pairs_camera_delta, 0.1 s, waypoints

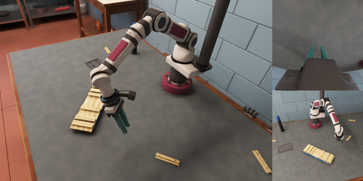R -42 148 745, 31 78 54, 26 -62 74, 22. Camera 685, 4 -75 -66

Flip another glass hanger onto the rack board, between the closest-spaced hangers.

position x=+50 y=+19 z=-20 rotation rx=-2.7 ry=+6.9 rz=-5.2
